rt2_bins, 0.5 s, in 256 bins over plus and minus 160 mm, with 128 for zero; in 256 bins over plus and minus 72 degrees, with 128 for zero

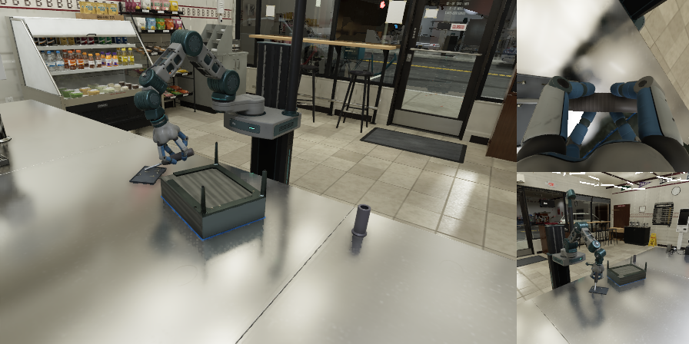R 544 -4 832, -37 17 -91, 7 99 16, 42, tips 0 -31 156, 31 0 155, 0 30 155, -30 0 155. Base. Camera 1423 970 1358, -76 -50 -41, -57 82 5

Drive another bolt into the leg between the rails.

0 117 163 129 125 125 117 211 128 128 128 128 128 128 128 128 128 128 128 128 128 128 128
